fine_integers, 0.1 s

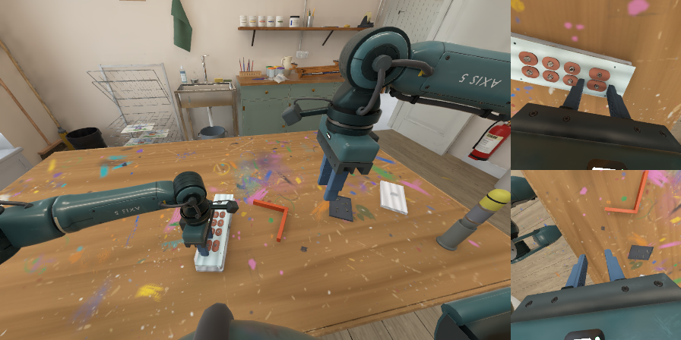R 343 -198 1043, 1 1 -100, 98 -20 1, 33. L 418 68 804, 0 -1 -100, -98 20 -1, 42. Base. Camera 115 -16 1273, 79 -14 -60, -18 -98 0
34251,-19761,104271,24319,19854,174,3272,41829,6788,80390,19820,-24295,196,4187,0,0,0

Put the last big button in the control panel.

34246,-19753,104272,24316,19855,174,3272,41724,6803,80389,19813,-24285,193,4912,-16,11,0
